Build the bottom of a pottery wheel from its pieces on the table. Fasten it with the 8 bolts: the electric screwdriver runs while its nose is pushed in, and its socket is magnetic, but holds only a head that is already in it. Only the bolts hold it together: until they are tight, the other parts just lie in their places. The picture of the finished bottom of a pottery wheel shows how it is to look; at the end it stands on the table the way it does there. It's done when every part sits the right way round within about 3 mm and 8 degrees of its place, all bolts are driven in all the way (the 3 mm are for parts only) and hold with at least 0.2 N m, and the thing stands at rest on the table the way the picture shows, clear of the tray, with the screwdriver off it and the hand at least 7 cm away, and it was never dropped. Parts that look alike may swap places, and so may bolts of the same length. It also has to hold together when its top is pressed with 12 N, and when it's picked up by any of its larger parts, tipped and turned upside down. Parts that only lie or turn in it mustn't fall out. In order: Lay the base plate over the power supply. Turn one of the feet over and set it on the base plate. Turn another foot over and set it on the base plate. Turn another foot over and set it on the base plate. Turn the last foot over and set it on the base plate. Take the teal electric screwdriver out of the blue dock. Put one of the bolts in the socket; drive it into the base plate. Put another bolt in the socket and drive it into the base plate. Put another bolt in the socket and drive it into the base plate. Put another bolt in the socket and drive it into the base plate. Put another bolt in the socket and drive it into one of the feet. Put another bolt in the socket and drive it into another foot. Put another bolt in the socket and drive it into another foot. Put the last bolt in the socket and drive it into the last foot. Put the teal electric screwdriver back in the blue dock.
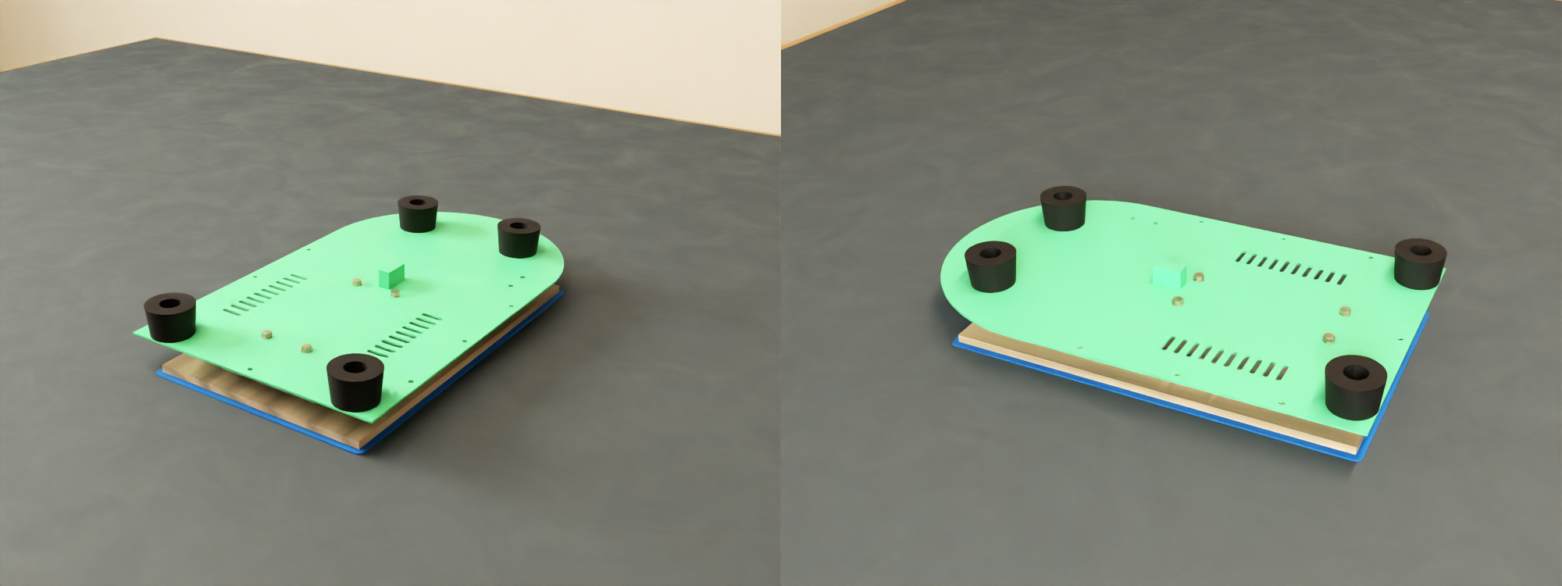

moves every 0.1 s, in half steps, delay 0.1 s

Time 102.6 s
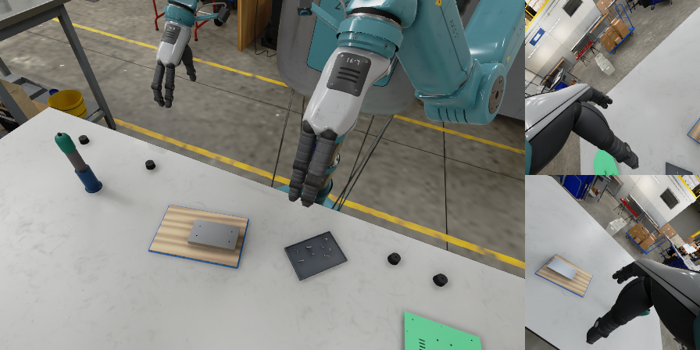C550 R457598396500600500463500407096t515488623i521606624m504606625e460566490 L521565313500600500537500593096t515512623i521394624m504394625e587561349

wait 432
R500504500 L500504500
R500512500e504518499 L500512500e495516504
R500524500e506534498 L500526500e491532505
R500536500e506546498 L500538500e490546506
R499546498e507556497 L499546498e489554504
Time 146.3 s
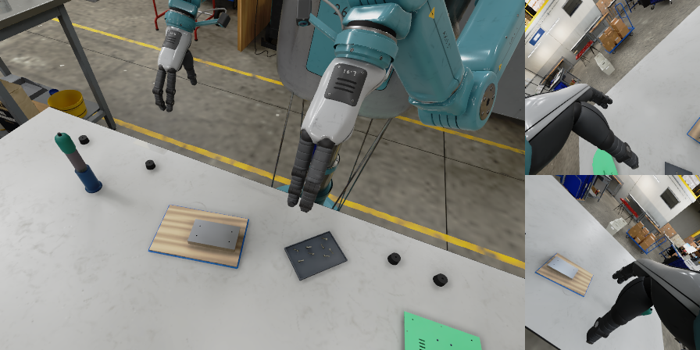C550 R457603396500600500463500407096t515488623i521606624m504606625e461572490 L521570313500600500537500593096t515512623i521394624m504394625e585567350

R499556498e510570494 L499556498e491564504
R499566498502500499500e508574493 L500562500e490572502
R499576498504500499500e498574494 L500568500e487580499
R497582499504500499500e491576493 L500572500e485588493
R499584498504500499500e485580495 L500574500e482594487
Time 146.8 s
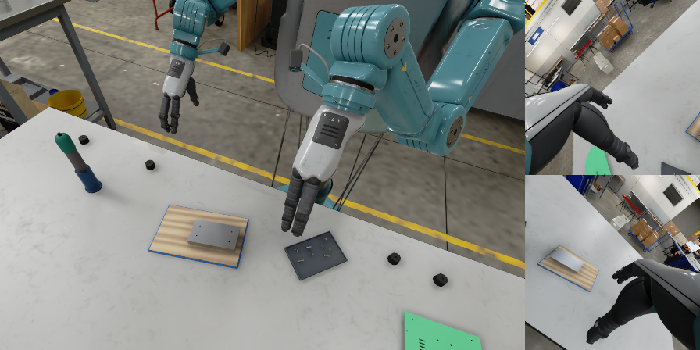C550 R457624396501600503463503407096t515488623i521606624m504606625e465589488 L521590312500600500537500593096t515512623i521394624m504394625e584585353

R499582498504500499500e481584495 L500572500e478598483
R500580500e474586495 L498568501e474600476
R498574501502500499500e471584496 L500562500e470600471
R498566501501500497500e466582496 L500554500e464596469
R500554500501500497500e464576496 L500544500e462590467
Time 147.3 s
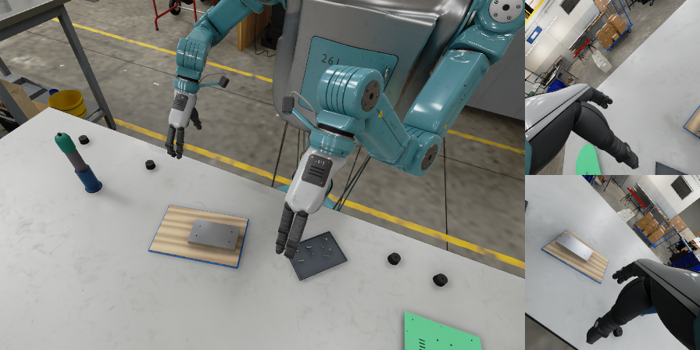C550 R457644395503600507463508407096t515488623i521606624m504606625e466603486 L521606312500600500537500593096t515512623i521394624m504394625e583602355

R501542502e465566498 L500532500e461580466
R501528502e466554500 L500520500e464566467
R499514503e470540501 L501508502e466550472
Re474526499 Le472532478
R501500502500500500500 Le483520483
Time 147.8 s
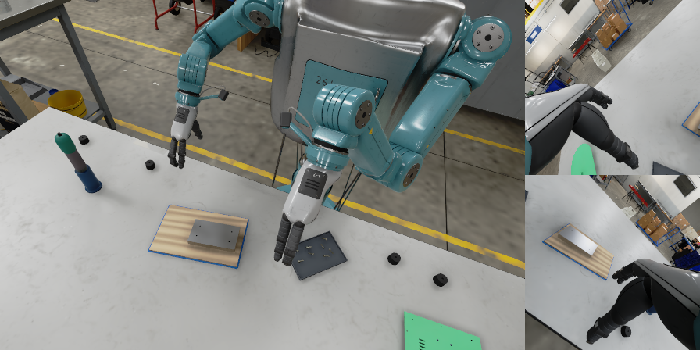C550 R457649395503600507463508407096t515488623i521606624m504606625e463611486 L521610313500600500537500593096t515512623i521394624m504394625e579613353

hold
hold
hold
hold
hold
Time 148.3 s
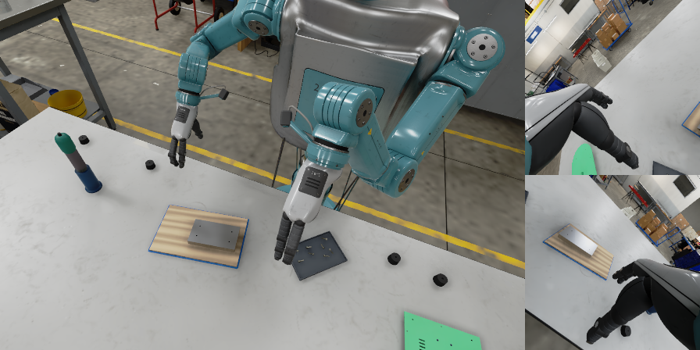C550 R457648396503600507463508407096t515488623i521606624m504606625e462612486 L521609313500600500537500593096t515512623i521394624m504394625e578613351

hold
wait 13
Lm500502500
Li498500500m500519499
Li496500500m500544485
Li495500500m501555462
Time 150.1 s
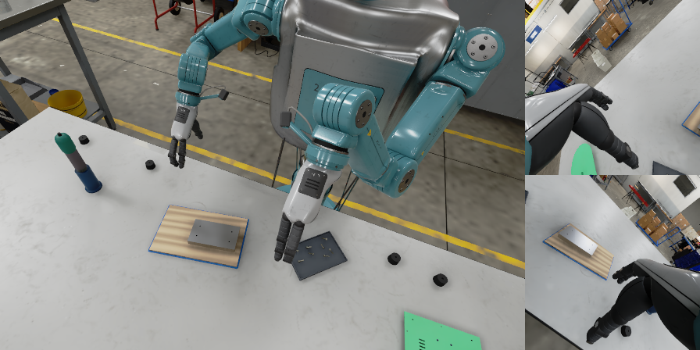C550 R457649396503600507463508407096t515488623i521606624m504606625e462613486 L521610313500600500537500593092t515512623i519394624m504417622e578614351

Lm502541456
Li498500500m502517469
hold
Lm500501494
Lm500500496
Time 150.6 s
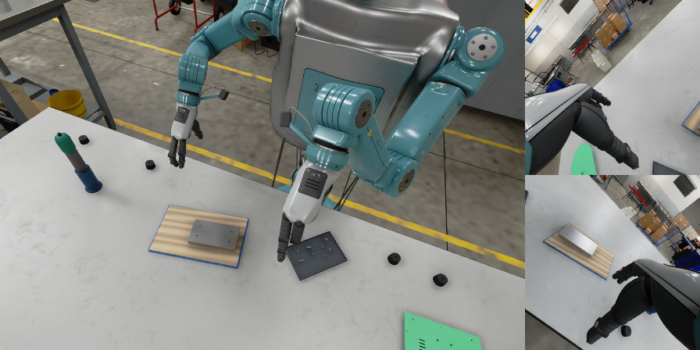C550 R457649396503600507463508407096t515488623i521606624m504606625e462613486 L521610313500600500537500593072t515512623i516395624m506456578e578614351

Lm500500497
Lt500499500i500501500
L507504495t500494502i500506502e510502494
L515510490t500488501i500511501e526504484
L530520478t500486500i500515498e547508471
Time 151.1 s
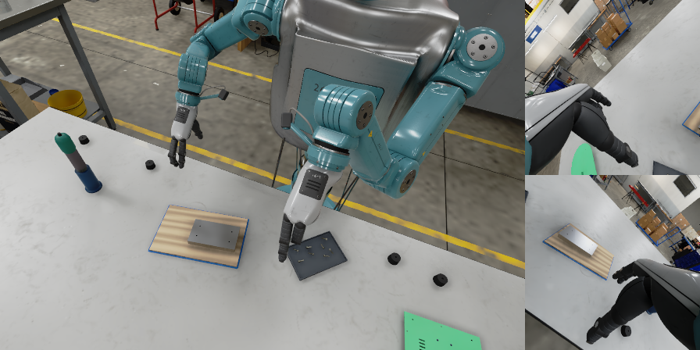C550 R457649396503600507463508407096t515488623i521606624m504606625e462612486 L522611312500600500537500593063t515506625i516401626m506456575e580614350

L545530466t500489498i500512496e568512465
L560540460498498501500t500491493i500510489e588512462
L568544459t500489486i500511484e603508463
L572544458t500490485i500510487e606506468
L573542455t501490489i501510494
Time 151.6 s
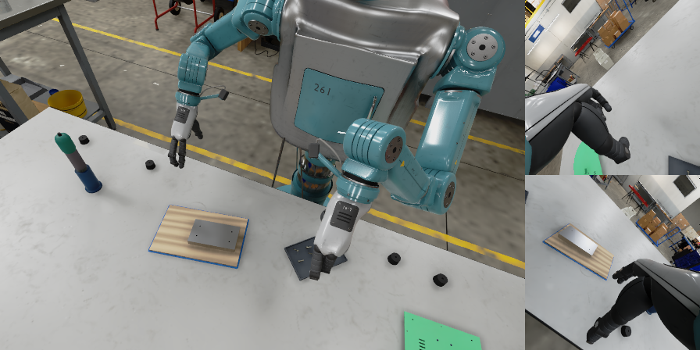C550 R457649396503600507463508407096t515488623i521606624m504606625e462612486 L538621302500600499536501593032t516486612i516423609m506456575e603616341

L572544453500498500500t500495495i500503499
L570546454498498501500i500504500
L572546453498498501500t500495499e573514511
L573546455t500497499i500504499m500500499
L573546455498498501500t501492498i502509497m500500497
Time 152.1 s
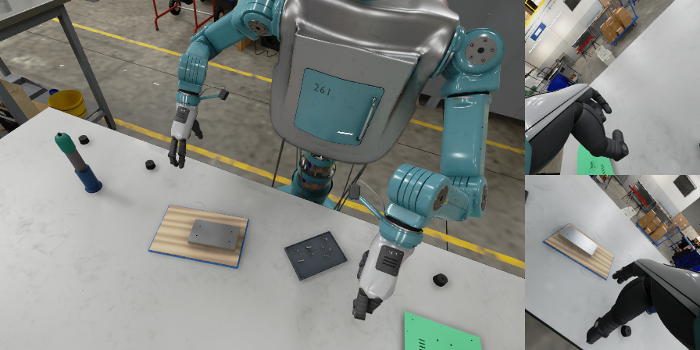C550 R457649396503600507463508407096t515488623i521606624m504606625e462612486 L559634288499600498535502594020t516478606i517430607m506456574e622620343

L570544454t501487496i502514494e551514521
L572546453t501501501i500497501m500501500
L571548456498498501500t500504502m500500502
L572548453
L570548454
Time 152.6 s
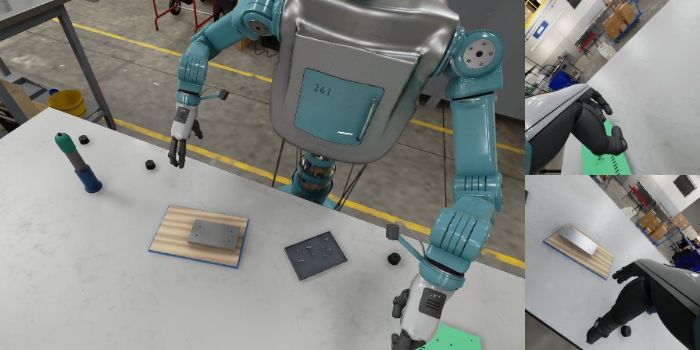C550 R457649396503600507463508407096t515488623i521606624m504606625e462612486 L576645277499600497534503594018t517476607i517430608m506456574e635622347

L570546454498498501500t500501500
L571544456
L573544455
L574544452497498499500
L571546456
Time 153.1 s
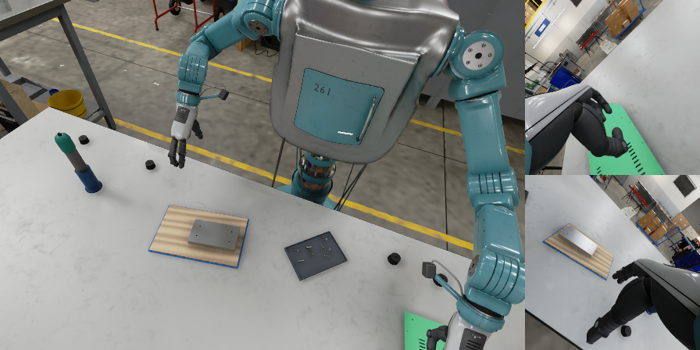C550 R457649396503600507463508407096t515488623i521606624m504606625e462612486 L597658263499600496533504594020t517477607i517429608m506456574e643621349

L568546459496498501500
L555546466
L544546475
L528542483
L511540489
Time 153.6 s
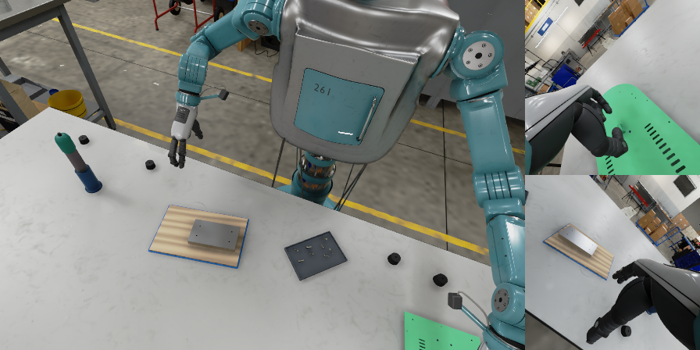C550 R457649396503600507463508407096t515488623i521606624m504606625e462612486 L609670256498600495532505595020t517477607i517429608m506456574e644620348

L502532495
L500522500
L500512500
hold
hold
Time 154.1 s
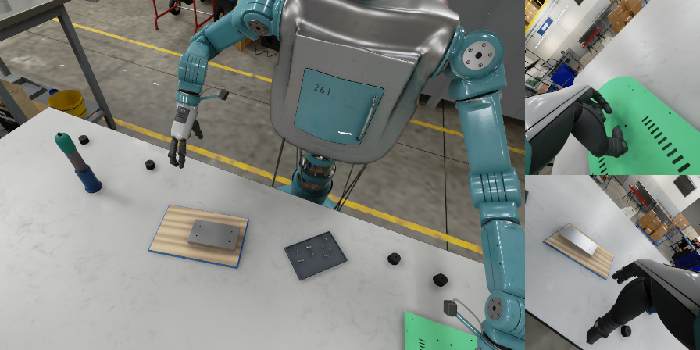C550 R457649396503600507463508407096t515488623i521606624m504606625e462612486 L609674256498600495532506595020t517477607i517429608m506456574e642620348

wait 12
L500502500
L500506500
L500512500
L502516499
L502516499
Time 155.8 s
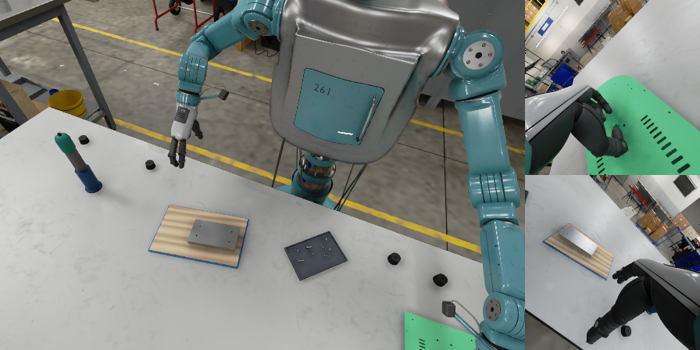C550 R457649396503600507463508407096t515488623i521606624m504606625e462612486 L609677256498600495532506595020t517477607i517429608m506456574e642621348

L502512499499500498500
hold
L501502502
Lt500499500i500501500
L500500500t500495500i500505500
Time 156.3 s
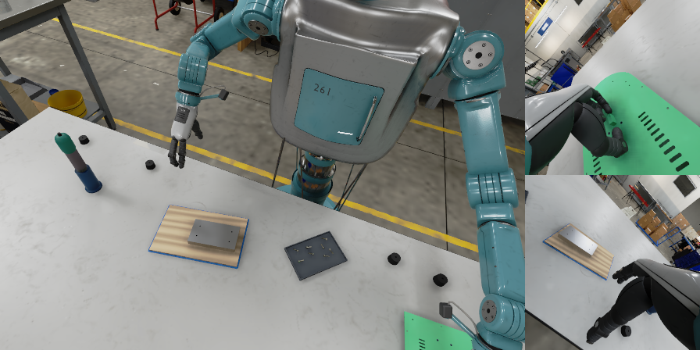C550 R457649396503600507463508407096t515488623i521606624m504606625e462612486 L609678256499600494532506595019t517477607i517430608m506456574e641621348

hold
Li500505500
Lt501498500i501505500
Li501505500
Lt500498500i500501500
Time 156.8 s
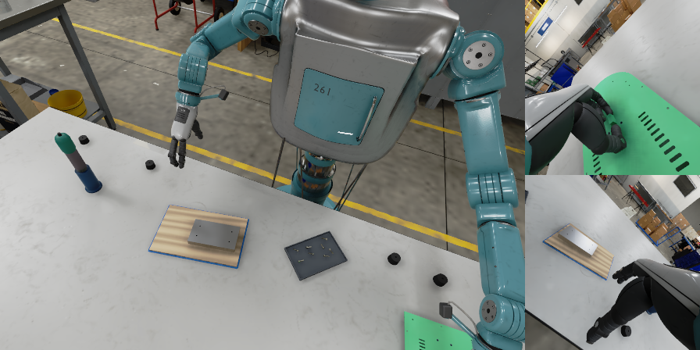C550 R457649396503600507463508407096t515488623i521606624m504606625e462612486 L609678256499600494532506595011t518472607i518436608m506456574e641621348

Lt500497500
Lt500496499i500499499
Lt500496500
Lt500497500
Lt500498500
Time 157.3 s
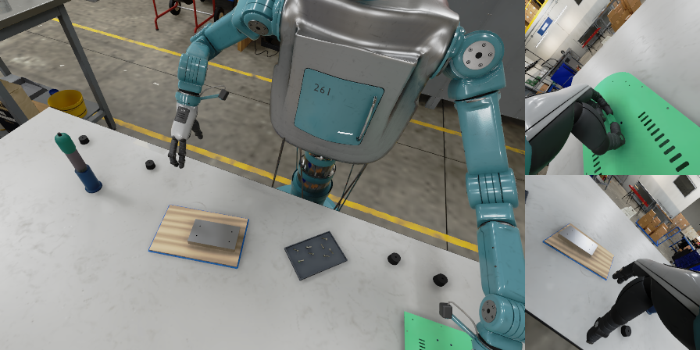C550 R457649396503600507463508407096t515488623i521606624m504606625e462612486 L609678256499600494532506595006t518467607i518435608m506456574e641621348

Lt500498500
hold
Lt500502500
Lt501498498i501505498m500500498
Lt501493496i501509496m500500497
Lt501491495i502511495m500500497
R500500500 Lm500500497
Lt501491495m500500497
Lm500500497
Lm500500497
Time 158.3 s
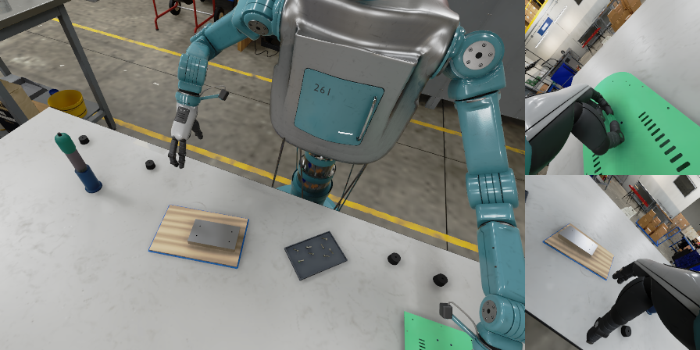C550 R457649395503600507463508407096t515488623i521606624m504606625e462612486 L609678256499600494532506595004t518465606i518436607m506456568e641621348

Li501511495m500500497
Lm500500497
Lm500500497
hold
Lm500499498
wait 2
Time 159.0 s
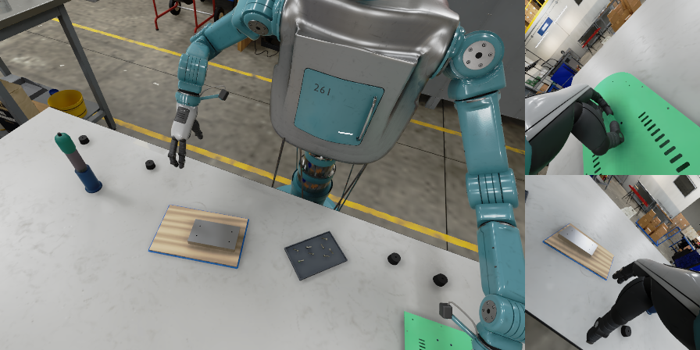C550 R457649395503600507463508407096t515488623i521606624m504606625e462612486 L609678256499600494532506595005t518465606i518437607m506455563e641621348

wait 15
Lt501491496
hold
L500498500
L500496500502500499500
L500490500
L500480500502500499500t501491495
L499468498t501490494i502511494
L499458498502502499500
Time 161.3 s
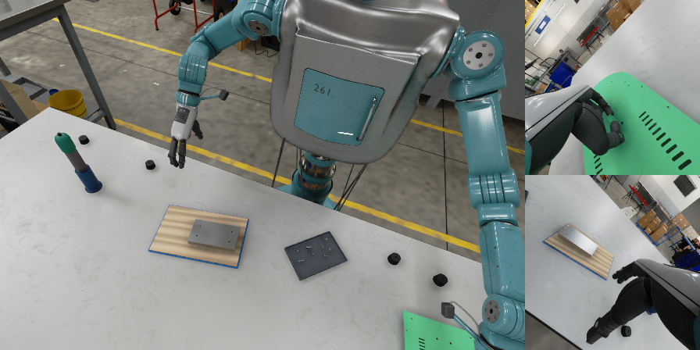C550 R457649395503600508463508407096t515488623i521606624m504606625e462612486 L609675256500600496532504595005t518466606i518437608m506455563e642620348

L500452500502504499500
L500450500502508499500
L495454504502510499500
L487462511502512499500
L474472521504514499500
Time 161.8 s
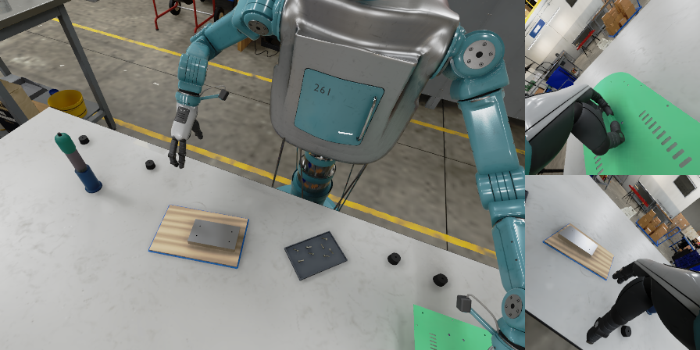C550 R457649395503600508463508407096t515488623i521606624m504606625e462612486 L607664257500600498540502592005t519466606i518437608m506455563e645617346

L458482529504516499500
L443488537502518499500
L437494543503520501500
L435498548501524502500
L436500550500526500500
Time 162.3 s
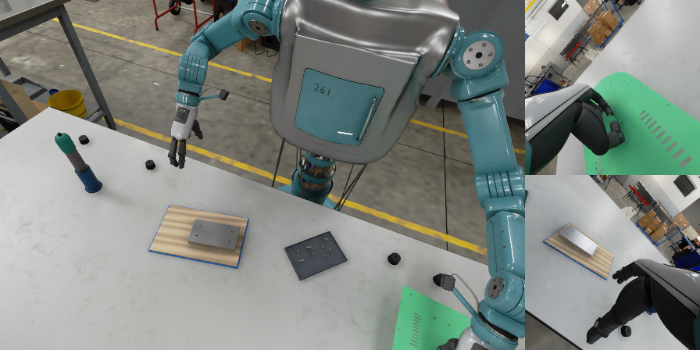C550 R457649395503600508463508407096t515488623i521606624m504606625e462612486 L592662268500600499557500582005t519466606i518437608m506455563e645619348

L433500549500528500500
L432496547500528500500t499489494
L433496549502528499500
L435496548502530499500
L436496546501530502500
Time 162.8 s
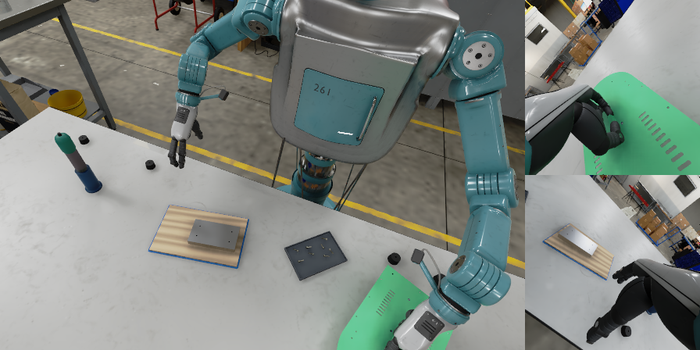C550 R457649395503600508463508408096t515488623i521606624m504606625e462612486 L576662280501600499574500567005t517466606i518437608m506455563e641622349

L434496547501528502500t501490495
L436496546500528500500
L438494545500530500500
L437496548500530500500
L438496550500528500500
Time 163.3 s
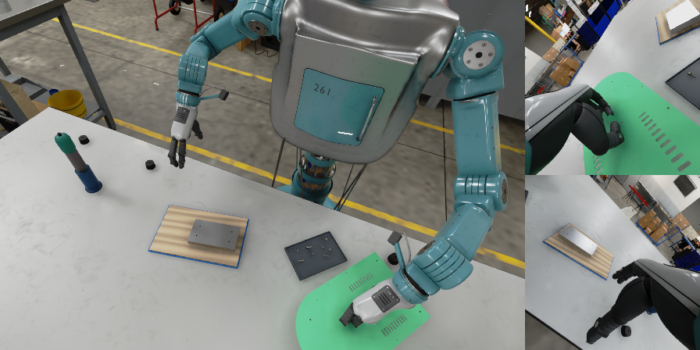C550 R457649395503600508463508407096t515488623i521606624m504606625e462612486 L559662292501600499590500544005t518466606i518437608m506455563e635623348

L437496548500528500500
L435498544503530501500
L435498544503530501500
L437496548500528500500
L438496550500528500500
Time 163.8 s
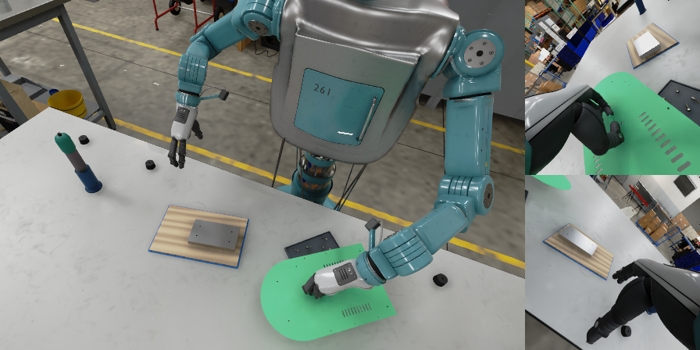C550 R457649395503600508463508408096t515488623i521606624m504606625e462612486 L542662305500600500598500519005t518466606i518437608m506455563e625624347

L438498550500528500500
L438498550500526500500
L439496547500522500500
L442496544500520500500
L446498538500518500500
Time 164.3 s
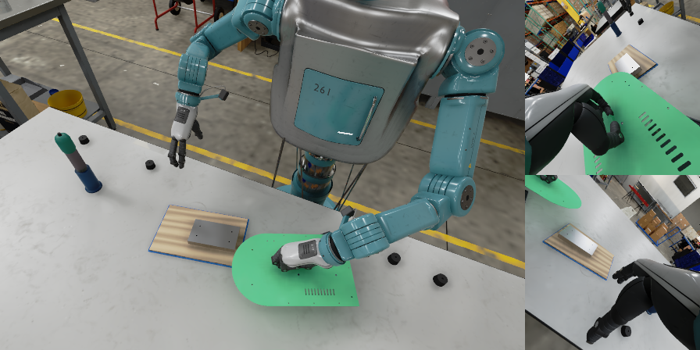C550 R457649395503600508463508408096t515488623i521606624m504606625e462612486 L525662318501600499600499495005t518466606i518437608m506455563e612624346

L459498528501516502500
L473498519501512502500
L487496511500510500500
L495496504500508500500
L500496500500506500500
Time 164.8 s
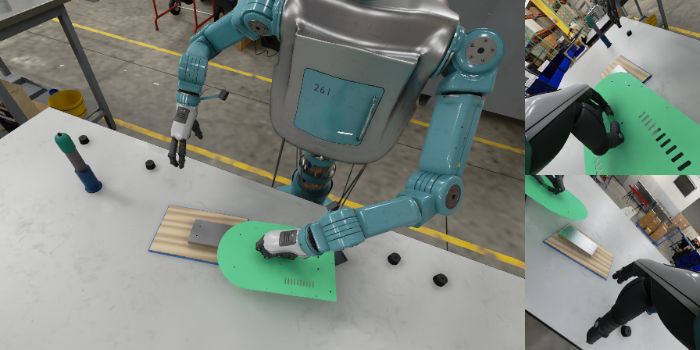C550 R457649395503600508463508407096t515488623i521606624m504606625e462612486 L519662322500600500599500485005t518466606i518437608m506455563e607623346

L500498500500504500500
hold
hold
hold
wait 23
B500496500
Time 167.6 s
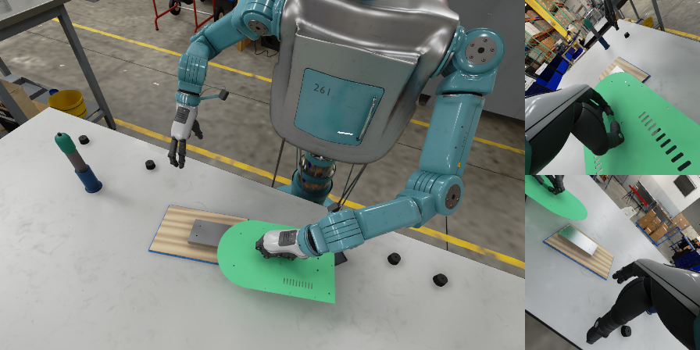C550 R457649395503600508463508407096t515488623i521606624m504606625e462612486 L519662322500600500599500484005t518466606i518437608m506455563e606623346

B500486500
B499473500
B498460500
L497496503t500490495 B498450501
B499443501
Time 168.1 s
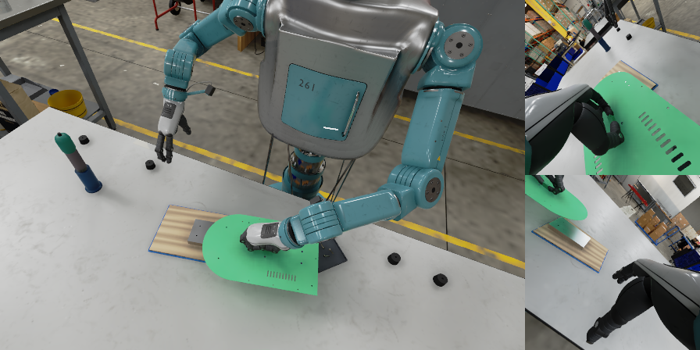C550 R442649402503600508463508407096t515488623i521606624m504606625e447612492 L505662329500600500599500484005t518466606i518437608m506455563e591623353

B499440500
B498440500
B498443501
B498449501
B499458500
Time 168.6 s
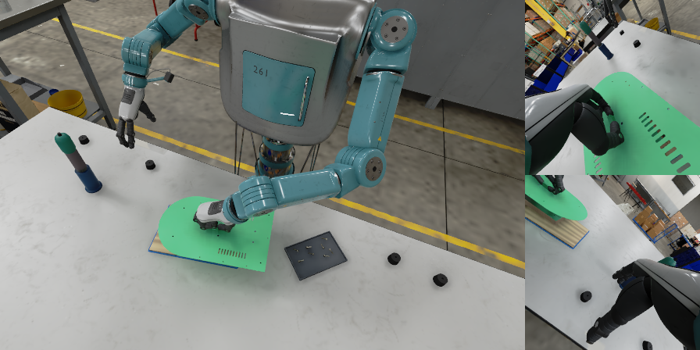C550 R410649416503600507463508407096t515488623i521606624m504606625e417612505 L473662342500600500599500484005t517466606i518437608m506455563e562623365

B499469500
B499482500
hold
hold
hold
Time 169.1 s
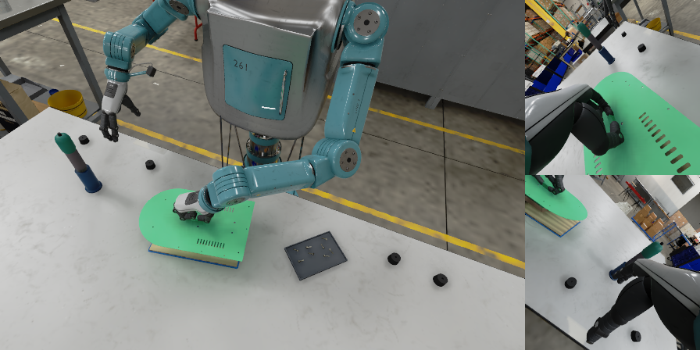C550 R404649418503600507463508407096t515488623i521606624m504606625e409612508 L468662345500600500599500484005t517466606i518437608m506455563e554623369

hold
hold
hold
hold
hold
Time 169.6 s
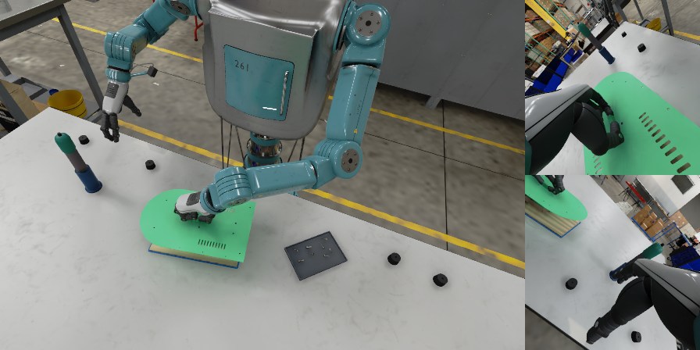C550 R405649418503600508463508407096t515488623i521606624m504606625e409612508 L468662345500600500599500484005t517466607i518437608m506455563e554623369

hold
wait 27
L498498501
L493500503497500499500
L488504502
L488508502497502499500
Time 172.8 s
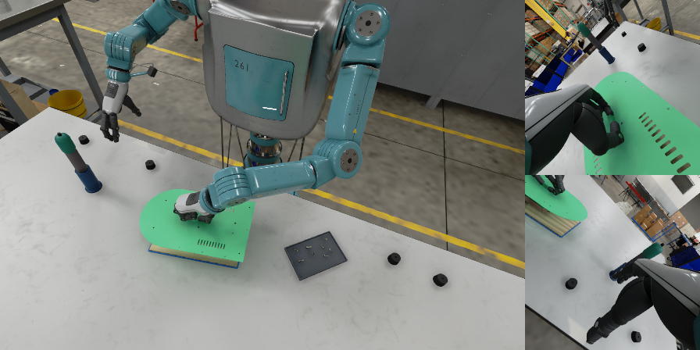C550 R404649418503600508463508407096t515488623i521606624m504606625e409612508 L467663345501600499599499484005t517466606i518437608m506455563e553623369

L490512502497502499500
L492516501
L496516501
L498510501
L500504500
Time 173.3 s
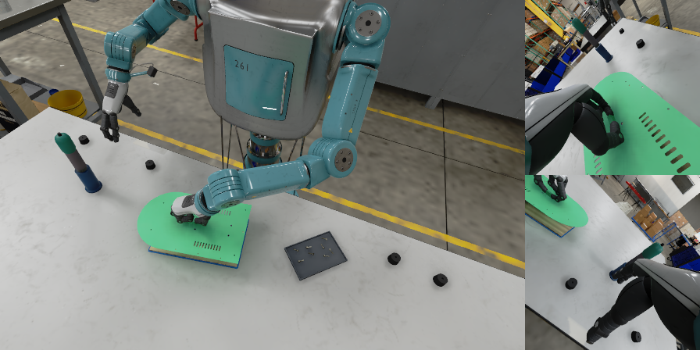C550 R404649418503600508463508407096t515488623i521606624m504606625e409612508 L465667345501600498599498483005t517466607i518437608m506455563e551623370

hold
hold
hold
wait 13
L500498500
L500504500
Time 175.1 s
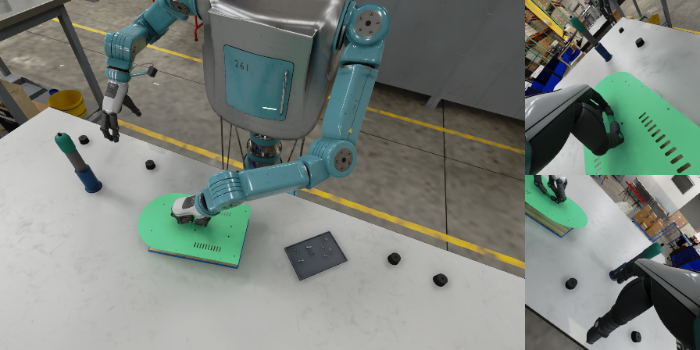C550 R404649418503600508463508407096t515488623i521606624m504606625e409612508 L465668345501600498599498483005t517466607i518437608m506455563e551623370

L500510500
L500520500
L500524500
L501520502
L502514499
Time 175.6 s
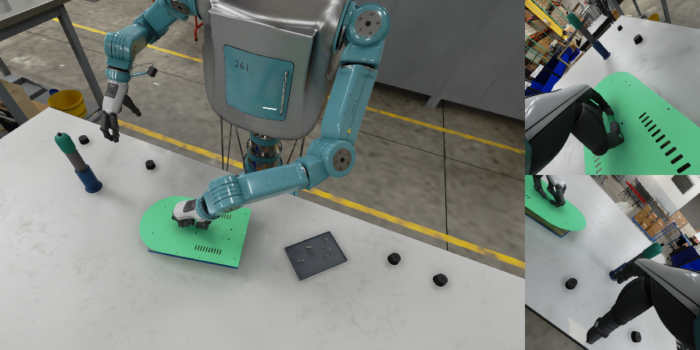C550 R404649418503600508463508407096t515488623i521606624m504606625e409612508 L465673345501600498599498483005t517466607i518437608m506455563e551624371

L500508500
L500506500
L500504500
hold
hold
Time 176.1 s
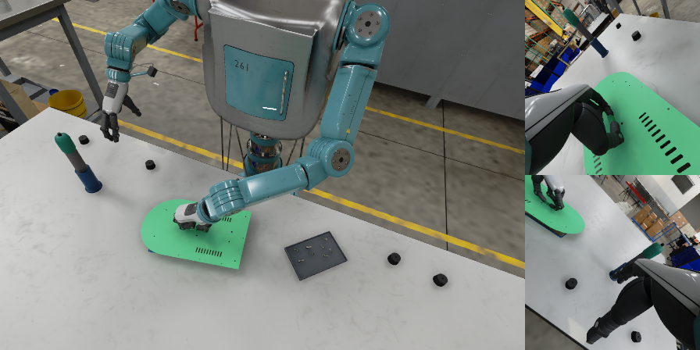C550 R404649418503600507463508407096t515488623i521606624m504606625e409612508 L465675345501600498599498483005t517466606i518437608m506455563e550624372

hold
hold
hold
hold
hold
hold
hold
hold
hold
hold
hold
hold
hold
hold
hold
hold
hold
hold
hold
hold
L500502500
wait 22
L500504500t500494497i501506497
Lt500499500i500501500
Lt500501500i500499500
Lt500502500i500498500
Lt500503501i500497500
Lt500503501
Lt500508501i499492500m500501504
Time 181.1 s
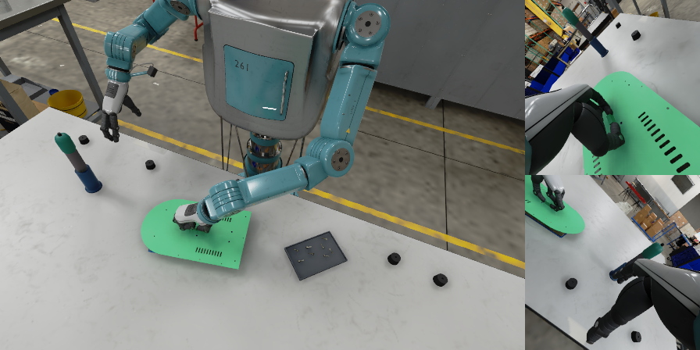C550 R404649418503600507463508407096t515488623i521606624m504606625e409612508 L465676345501600498599498483009t517469607i518435607m506455563e550625372

Lt499508500i498491500m500502507
Lt499509501i498492501m500502507
Lt500507500i499495501m500500506
Lt500502499m500499504
Li499499501m500499504
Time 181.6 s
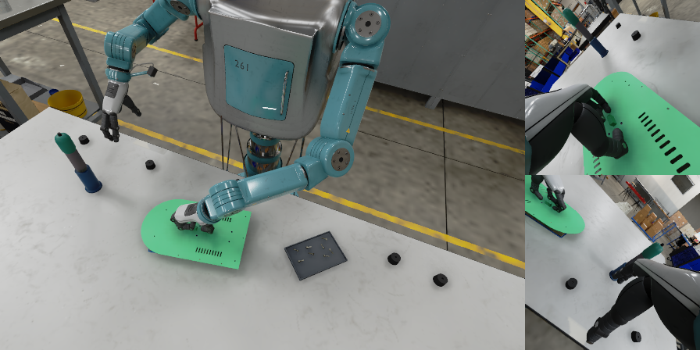C550 R404649418503600507463508407096t515488623i521606624m504606625e409612508 L465675345501600498599498483023t517479607i516426607m506456573e550625372

Lt500497499i500501500m500500502
Lt500493499i501506499m500500499
Lt501490497i502510497m500500497
Lt501490497i502510497m500500497
Lt500504501i499497501m500500502
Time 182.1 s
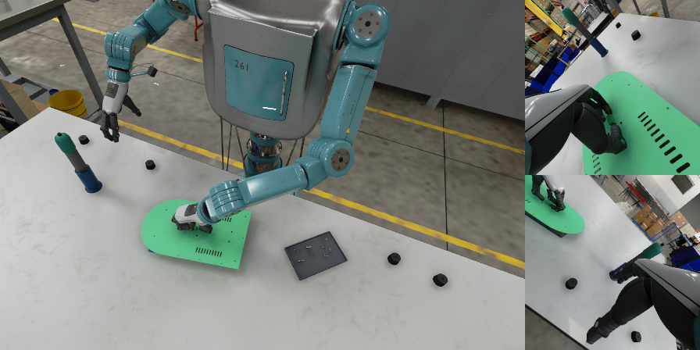C550 R404649418503600507463508407096t515488623i521606624m504606625e409612508 L465676345501600498599498483009t517470604i518436605m506456571e550625372

hold
Li498493503
hold
hold
hold
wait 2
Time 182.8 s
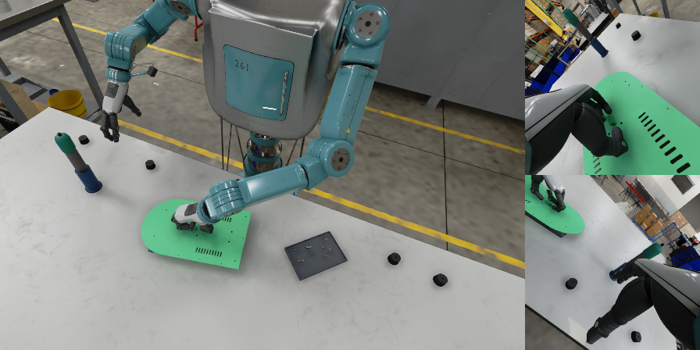C550 R404649418503600507463508407096t515488623i521606624m504606625e409612508 L465675345501600498599499483019t517477606i517429608m506456574e550625372

hold
Li500498501
hold
hold
hold
Li499498501
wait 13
Li499498502
hold
hold
hold
hold
hold
Li500497501
hold
hold
Li499497501
hold
hold
hold
hold
hold
Li500498501
hold
Li500499501
Li499499501
hold
hold
hold
Rm500497500
Ri498500500m500480498
Ri496500500m500453483
Ri495500500m502445459 Li500499500
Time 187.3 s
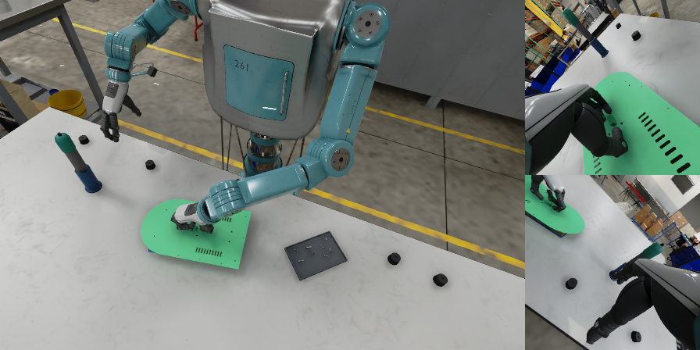C550 R404649418503600507463508407096t515488623i520606624m504592624e409612508 L465675345501600498599499483019t517477606i517429608m506456574e550625372

Rm502462454
Ri498500500m502485468
Li500500501
Rm500499496
hold
